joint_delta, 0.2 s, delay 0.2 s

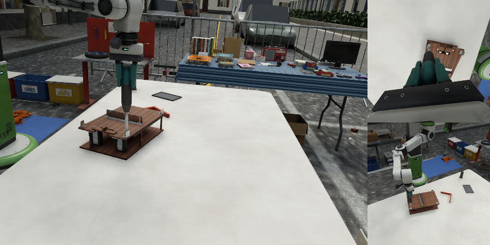R joints 77 79 -88 58 -100 86 64, 771 -423 1023, 0 0 -100, -99 -13 0, 32. Torso joints 546. Base. Camera 1051 -1332 1266, -9 93 -36, 99 13 7

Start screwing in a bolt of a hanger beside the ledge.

R499499502493501500629468
